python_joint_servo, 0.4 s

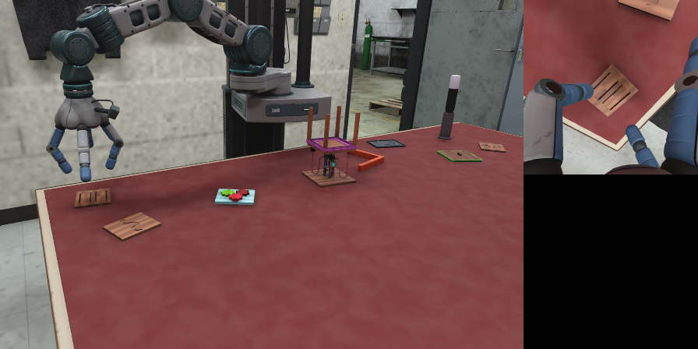R joints 42 17 58 59 0 62 25, 441 -554 850, 0 0 -100, 9 -100 0, 72, tips 0 -45 158, 124 0 138, 0 45 158, -124 0 138. Torso joints 594. Base. Camera 1402 -403 1169, -90 25 -36, 26 96 2
arm.servo_j([0.741, 0.296, 1.019, 1.033, 0.003, 1.089, 0.439])
arm.gripper.move(0.072)
arm.move_thumb(0.000, -0.045, 0.158)
arm.move_index(0.124, 0.000, 0.138)
arm.move_middle(0.000, 0.045, 0.158)
arm.move_ring(-0.124, 0.000, 0.138)
torso.move(0.594)
base.move(0.000, 0.000, 0.000)

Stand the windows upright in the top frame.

arm.servo_j([0.742, 0.296, 1.039, 1.033, 0.002, 1.070, 0.439])
arm.move_index(0.124, 0.000, 0.137)
arm.move_middle(0.000, 0.046, 0.158)
